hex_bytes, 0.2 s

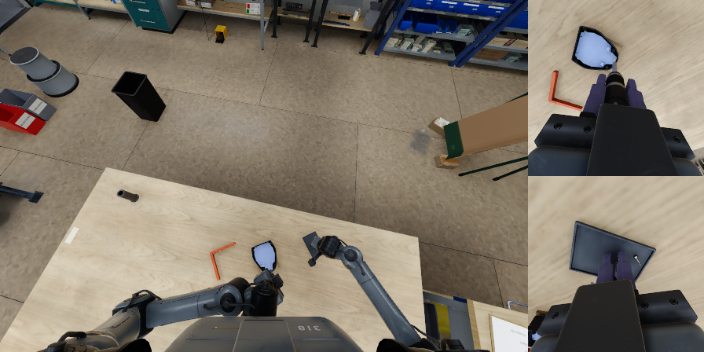R 263 953 -10, 0 100 0, 82 0 -57, 9. L 28 734 -117, 14 98 11, 56 1 -83, 31. Base. Head 0 69. Camera 970, 0 93 36, 100 0 0

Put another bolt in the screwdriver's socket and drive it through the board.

7FB80682F800800800E77800800800800800800FFF800800800800800
